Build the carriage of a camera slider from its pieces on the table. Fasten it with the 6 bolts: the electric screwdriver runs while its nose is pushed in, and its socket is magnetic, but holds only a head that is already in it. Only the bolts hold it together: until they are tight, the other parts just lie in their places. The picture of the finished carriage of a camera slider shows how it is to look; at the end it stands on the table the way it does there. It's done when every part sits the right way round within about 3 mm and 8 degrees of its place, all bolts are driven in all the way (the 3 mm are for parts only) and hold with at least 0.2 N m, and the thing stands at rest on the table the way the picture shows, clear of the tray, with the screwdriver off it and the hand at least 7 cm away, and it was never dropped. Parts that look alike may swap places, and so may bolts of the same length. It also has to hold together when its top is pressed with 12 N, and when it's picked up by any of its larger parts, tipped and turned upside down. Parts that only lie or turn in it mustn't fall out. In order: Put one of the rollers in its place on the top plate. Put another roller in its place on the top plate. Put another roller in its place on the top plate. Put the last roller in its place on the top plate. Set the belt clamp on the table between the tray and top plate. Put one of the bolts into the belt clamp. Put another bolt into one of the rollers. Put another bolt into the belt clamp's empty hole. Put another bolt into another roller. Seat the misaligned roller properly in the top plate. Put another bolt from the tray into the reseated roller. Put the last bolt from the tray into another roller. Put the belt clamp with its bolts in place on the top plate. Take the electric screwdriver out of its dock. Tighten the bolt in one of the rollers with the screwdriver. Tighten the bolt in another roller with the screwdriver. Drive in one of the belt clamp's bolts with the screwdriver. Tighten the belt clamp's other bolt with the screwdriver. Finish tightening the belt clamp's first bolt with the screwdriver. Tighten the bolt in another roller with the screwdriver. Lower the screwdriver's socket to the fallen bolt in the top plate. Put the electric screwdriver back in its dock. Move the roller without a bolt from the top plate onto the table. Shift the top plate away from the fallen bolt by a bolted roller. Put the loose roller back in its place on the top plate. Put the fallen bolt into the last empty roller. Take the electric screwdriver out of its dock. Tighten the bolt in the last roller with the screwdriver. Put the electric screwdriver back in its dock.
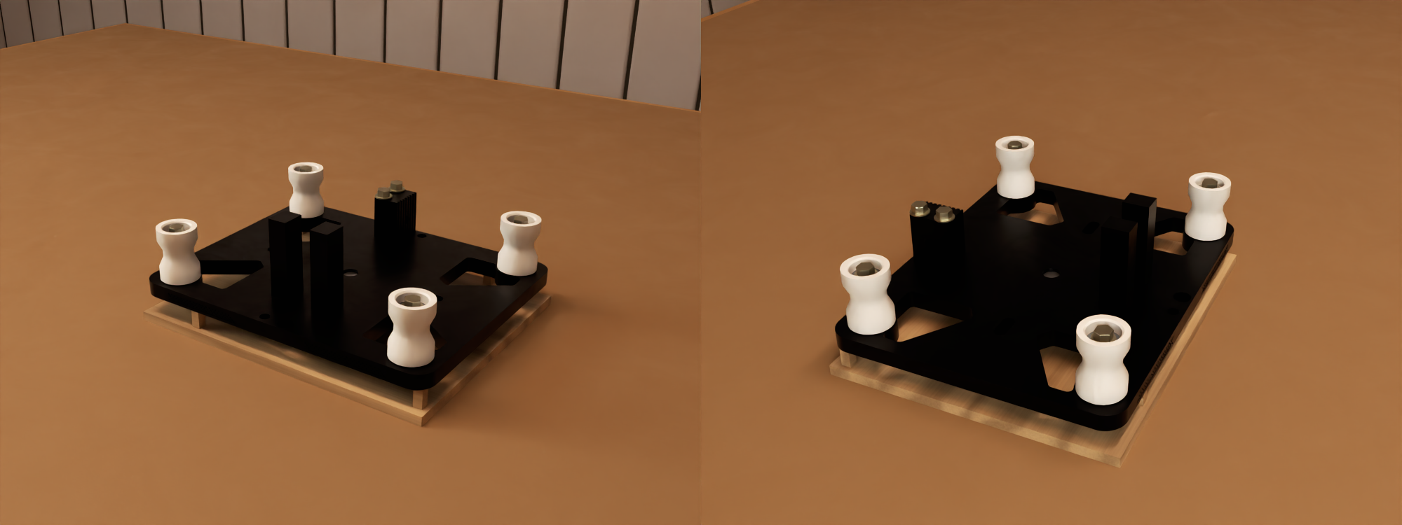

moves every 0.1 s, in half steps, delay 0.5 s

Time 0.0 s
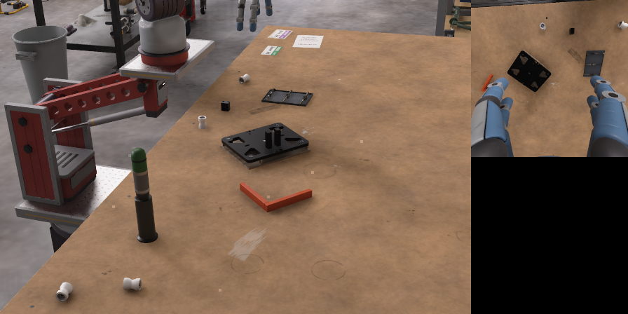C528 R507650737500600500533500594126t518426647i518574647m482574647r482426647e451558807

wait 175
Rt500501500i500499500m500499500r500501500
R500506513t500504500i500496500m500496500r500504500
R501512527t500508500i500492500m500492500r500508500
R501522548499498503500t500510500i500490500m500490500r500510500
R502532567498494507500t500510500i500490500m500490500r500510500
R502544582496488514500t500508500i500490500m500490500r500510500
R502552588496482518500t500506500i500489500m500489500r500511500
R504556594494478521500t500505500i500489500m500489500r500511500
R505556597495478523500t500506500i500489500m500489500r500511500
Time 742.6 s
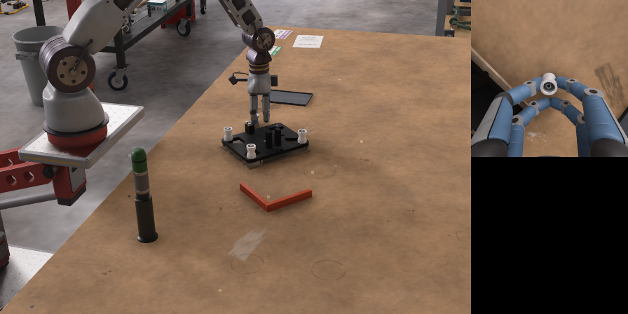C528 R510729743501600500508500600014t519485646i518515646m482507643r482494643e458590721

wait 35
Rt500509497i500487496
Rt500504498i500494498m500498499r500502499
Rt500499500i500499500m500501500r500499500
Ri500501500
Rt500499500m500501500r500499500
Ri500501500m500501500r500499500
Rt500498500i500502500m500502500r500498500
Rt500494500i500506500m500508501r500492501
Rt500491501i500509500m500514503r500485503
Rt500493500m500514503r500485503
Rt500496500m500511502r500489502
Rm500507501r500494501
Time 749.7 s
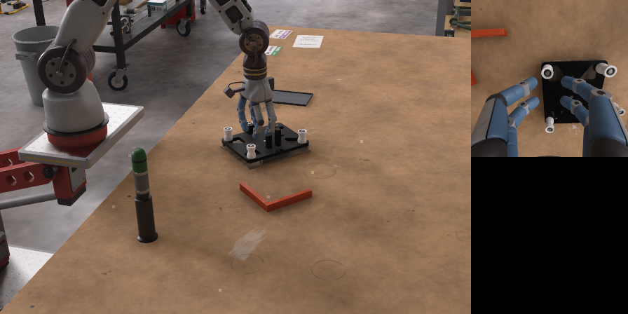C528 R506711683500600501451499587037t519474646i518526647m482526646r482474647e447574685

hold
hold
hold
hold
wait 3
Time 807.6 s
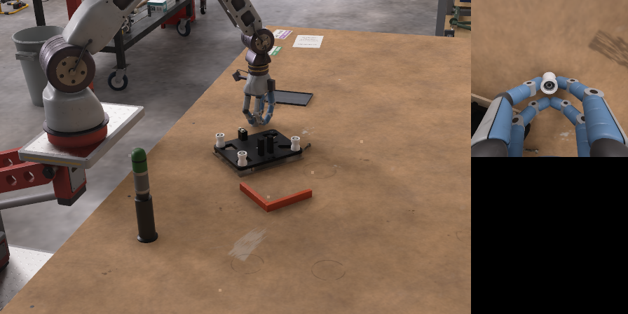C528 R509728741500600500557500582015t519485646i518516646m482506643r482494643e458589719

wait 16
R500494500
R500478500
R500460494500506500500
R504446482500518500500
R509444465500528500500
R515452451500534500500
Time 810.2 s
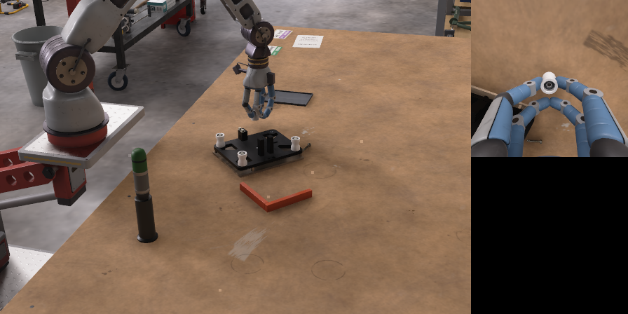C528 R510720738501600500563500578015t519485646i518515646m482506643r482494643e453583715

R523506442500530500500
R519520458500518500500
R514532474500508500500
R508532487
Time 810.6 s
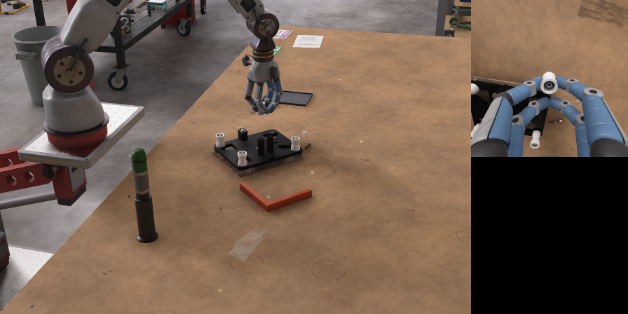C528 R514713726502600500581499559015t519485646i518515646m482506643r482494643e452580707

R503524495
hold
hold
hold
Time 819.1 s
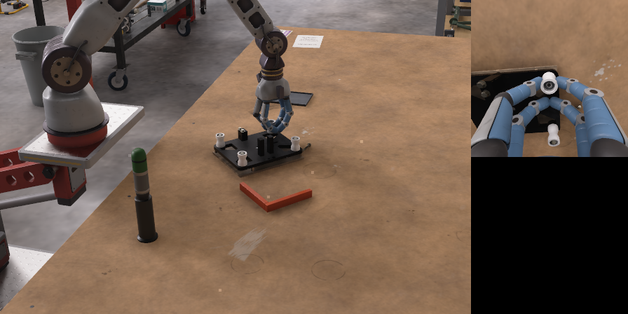C528 R519722714502600499591498543017t519483646i518517647m482507644r482493644e459585703

Rt500493500i500507500m500515502r500485502
Rt500498500m500510502r500490502
Rm500505501r500494501
R500498500m500503501r500497501
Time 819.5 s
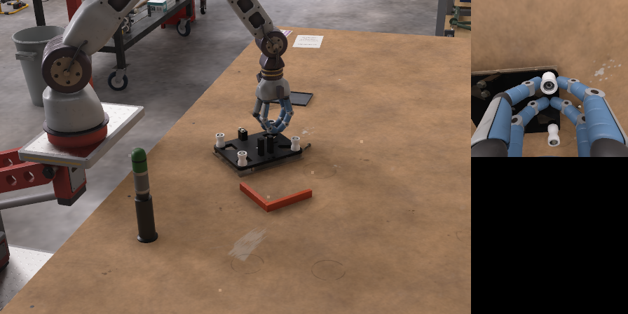C528 R519722714502600499591498543021t519481646i518518646m482509644r482491644e459585703

R500486500
R498472501
R499460503
R499458503
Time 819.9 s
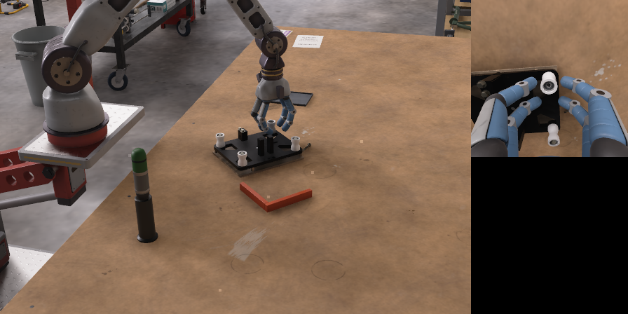C528 R519722714502600499591498543037t519473646i518526647m482524646r482476646e459585703

R499470503
hold
hold
hold
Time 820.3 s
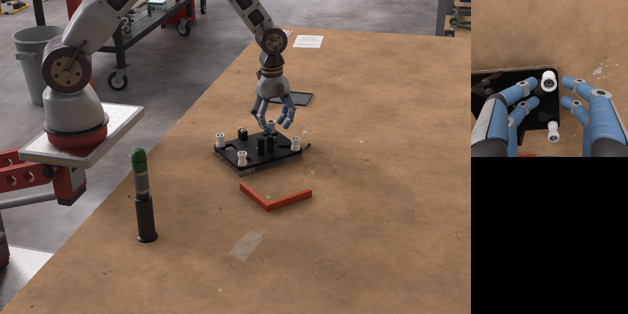C528 R519718714502600499591498543037t519474646i518526647m482526647r482474647e456583702

hold
hold
hold
Rt500499500
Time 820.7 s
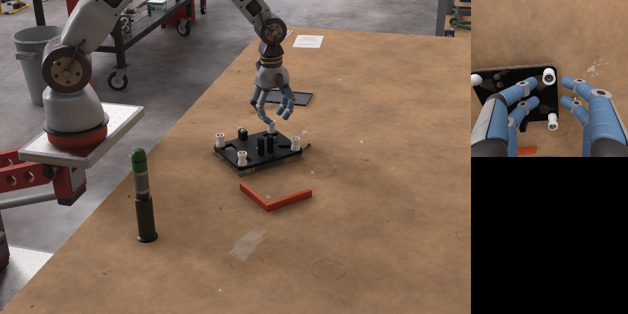C528 R519713714502600499591498542037t519474646i518526647m482526647r482474647e454581702

Rt500493502i500507502m500507502r500493502
Rt500480504i500522504m500522504r500478504
Rt500465503i500537502m500535502r500462502
Rt500460498i500539498m500540498r500460498
Rt500474497i500529496m500529496r500471496
Rt500485496
Rt500494498
Rt500496499
Rt500499500
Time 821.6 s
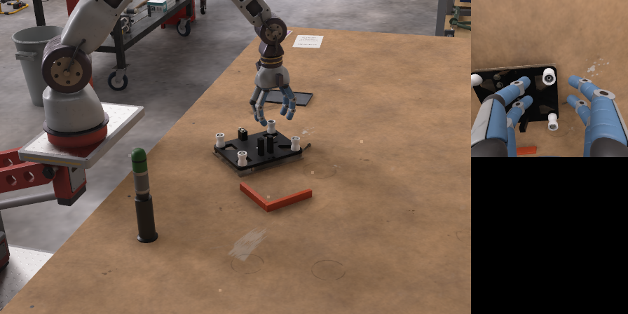C528 R519713714502600499591498542089t519447651i518552651m482551651r482447651e454581702

hold
Rt500501500
Rt500501500
hold
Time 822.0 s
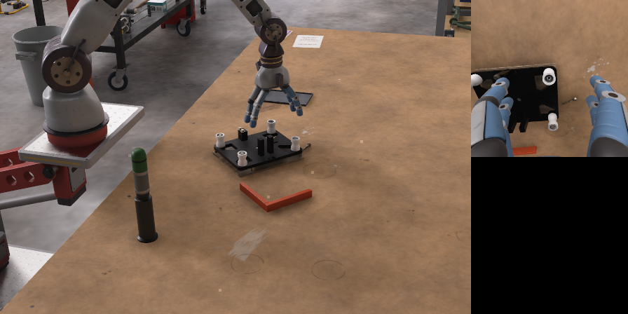C528 R519713714502600499591498542126t519426646i518574647m482573647r482426647e454581702

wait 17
R502496499t500503500i500498500m500498500r500502500
R502488499t500506500i500494500m500495500r500506500
R504480499t500509500i500491500m500492500r500509500
R511476496503506501500t500510500i500490500m500490500r500510500
R521476495503514503500t500510500i500490500m500489500r500510500
R527484493501520504500t500507500i500489500m500490500r500510500
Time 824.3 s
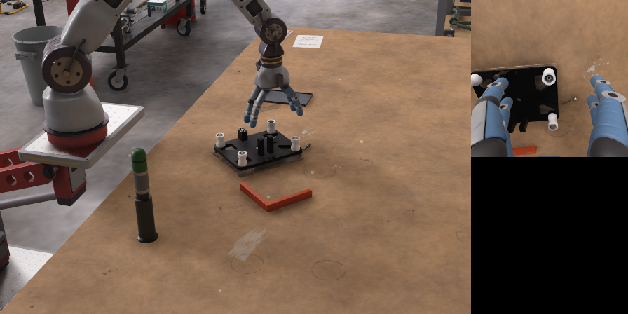C528 R519713714502600499591499543126t519427647i518573647m482573647r482427647e454581702

R530494496501524504500t500505500i500489500m500490500r500510500
R532502494504524505500t500505500i500489500m500490500r500510500
R532504494504524505500t500506500i500489500m500490500r500510500
R531506492504524505500t500507500i500489496m500490498r500510498
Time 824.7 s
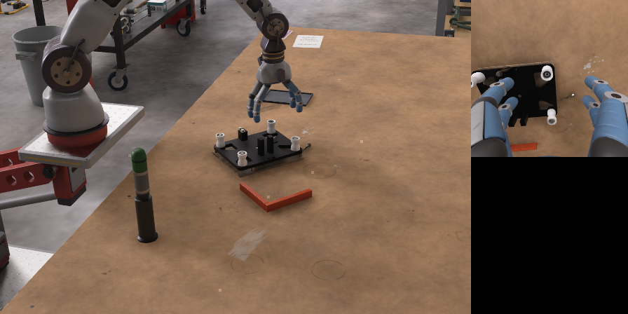C528 R521708713501600500592499538107t519439647i518562647m482562647r482438647e453580701

R530508494503526503500t500508500i500489491m500489493r500511493
R528510490501526504500t500508500i500489488m500489489r500511489
R528512490501524504500t500508496i500490487m500489486r500510486
R528512490503524503500t500508492i500490491m500490489r500510489
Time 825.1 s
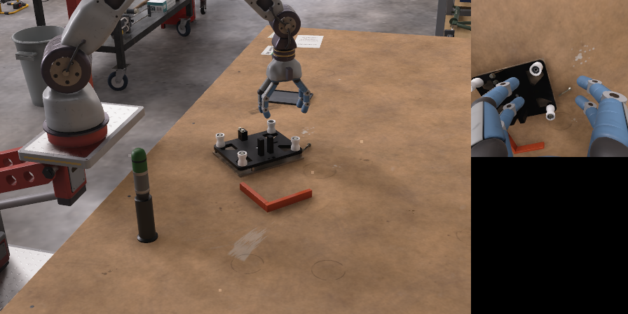C528 R527708712498600502598502522087t519446647i518549647m482550647r482450647e457583700

R525512494503524503500t500508490i500490496m500490494r500510494
R521516495504524505500t500509488i500490499m500490498r500511498
R521520495504524505500t500510491i500490500m500490500r500510500
R521520495503526503500t500509495i500489500m500489500r500511500
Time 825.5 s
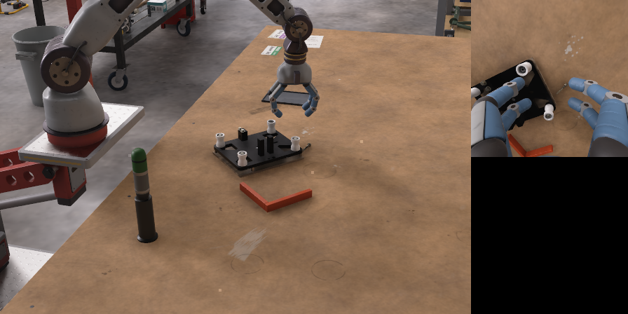C528 R533710711495600504600504504062t519456646i518534635m482535637r482465637e462588698

R520520496501526504500t500508498i500494500m500495500r500505500
R515522495501524504500t500506499i500495499m500495499r500505499
R513526496504524505500t500505500m500496500r500504500
R511526496503524503500t500506500
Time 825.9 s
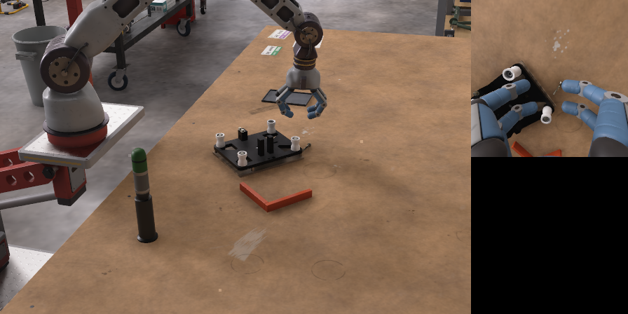C528 R538713709493599507599508487039t519467633i518522631m482523631r482477631e467593697

R509530497503524503500t500506500i500499500m500498500r500502500
R508528497503524503500t500506500
R508532497504524505500t500506500
R506532498503524503500t500501499i500497499m500497499r500503499
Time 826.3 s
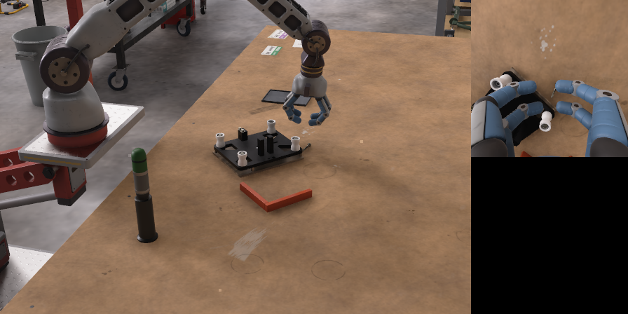C528 R542717709492599510595511469023t519476631i518515631m482517631r482483631e471598696

R504534499501520504500t500503498i500494497m500494497r500506497
R504530499501512502500t500501500i500500501m500501500r500499500
R502530499i500502501m500502501r500498501
R499522498
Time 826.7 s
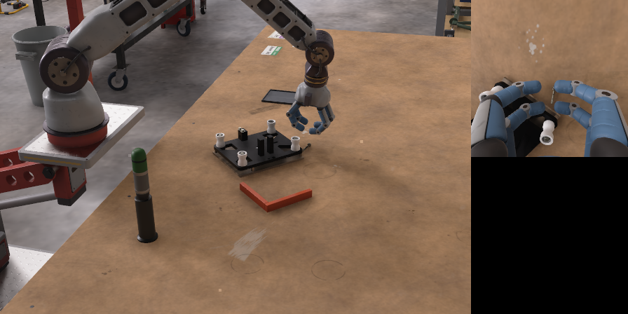C528 R543724708491599514587515454015t519483631i518515630m482514631r482485631e475603694

R500516500
R500508500
hold
hold
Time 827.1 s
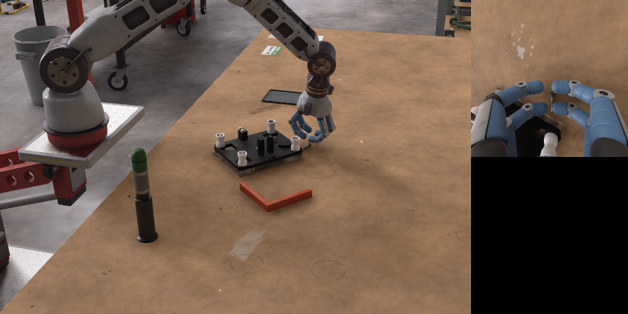C528 R544730708491598516582517446011t519485630i518513630m482513630r482487630e477608694

hold
hold
hold
hold
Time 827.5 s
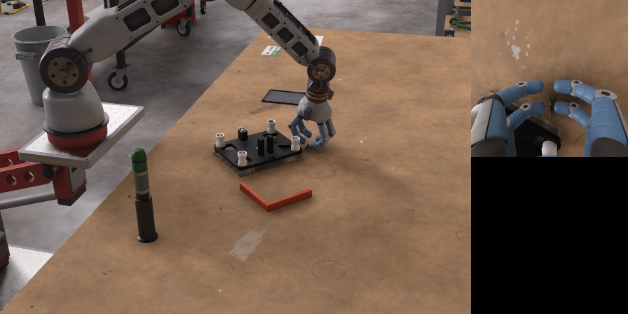C528 R544732708491598516582517446013t519485631i518514631m482514631r482486631e478609694

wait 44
R502502499500502500500
R503508497500506500500
R503512497500508500500
R502512499
R500508500t500504500i500497500m500497500r500503500
R500506500t500506500i500495500m500495500r500505500
Ri500495500r500505500
Rt500504500i500495500m500495501r500505500
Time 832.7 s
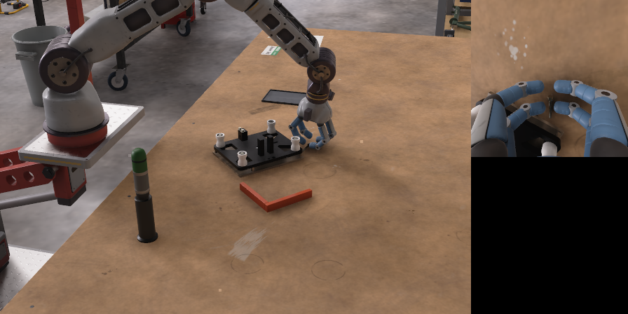C528 R544734707491598516580517443013t519485631i518514631m482514631r482486631e479610693

Rt500504500i500495500m500496501r500505500
Ri500495500m500496501r500505500
Ri500498500m500499500r500501500
Rt500500498i500497498m500497498r500504497
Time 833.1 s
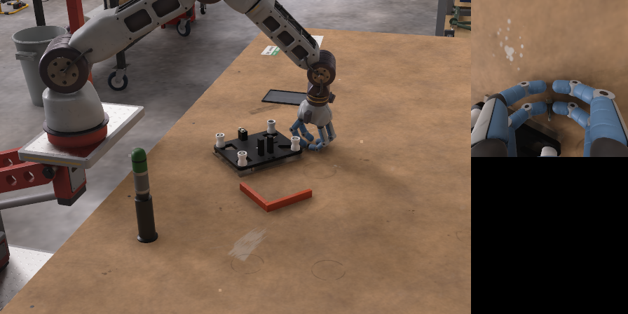C528 R545735707491598516580516442004t519490631i518511631m482510630r482489631e479610693

R498504501t500502497i500496496m500495496r500506495
Rm500495497r500506496
hold
hold
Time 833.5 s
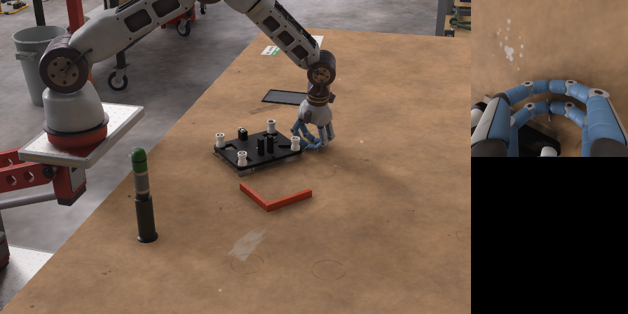C528 R545735707491598516580516442000t519493631i518507631m482508631r482492632e479610693

R500500500
R500498500
R500494500
R500492500i500496498m500494497r500506497
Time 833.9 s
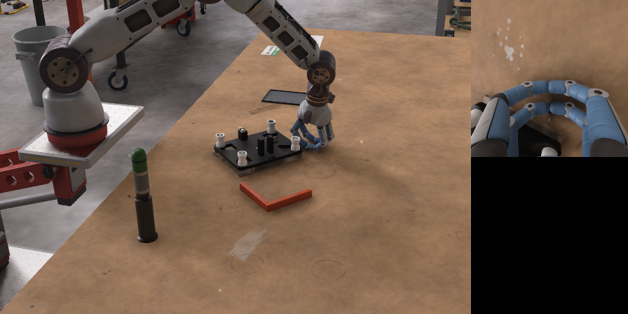C528 R544735707491598516580516442000t519493629i518506629m482507630r482493630e479610693

R502492499t500503498i500495497m500493496r500507496
R502494499i500494497
R501492497t500504497i500494496m500492495r500508495
R500492500i500493496m500491495r500509495
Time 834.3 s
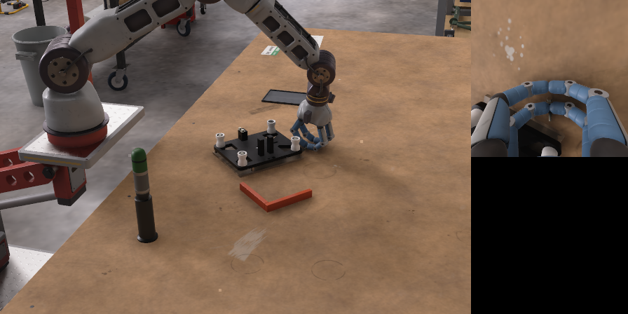C528 R544734707491598516580517442000t519493629i518506629m482507630r482493630e479610693

R500492500t500505497i500492495m500490494r500510494
R499492503
R500486500i500491495m500489493r500511493
R500478500t500506496i500490494m500488492r500512492
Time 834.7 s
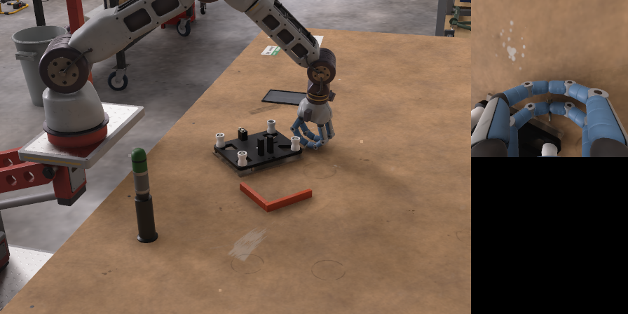C528 R545733707491598516580516442000t519493629i518505629m482507630r482493630e478609693

R500472500501496502500
R497468503502484506500
R494470506505474509500
R488476508506466511500
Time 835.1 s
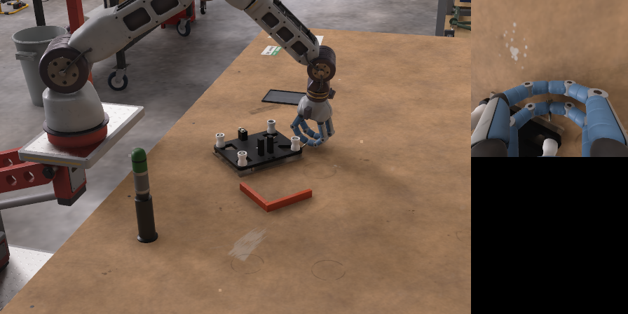C528 R544731707491598516580516443000t519494629i518505629m482507630r482493630e478608693

R485482507504464513500
R484484508504464513500
R484484508505464515500
R482484508505464515500
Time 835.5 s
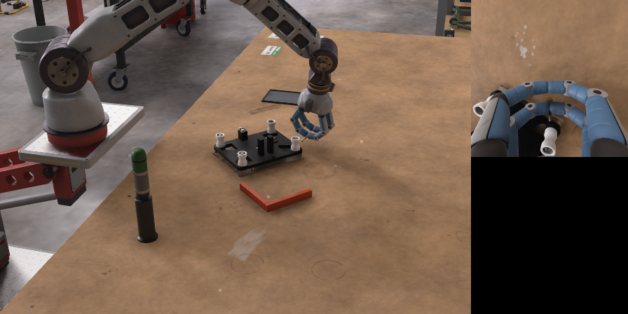C528 R544725708487598516585520451000t519494629i518505629m482507630r482493630e477606693

R480486511505464515500
R479486511507464515500
R480488511505464515500
R480488509505464515500
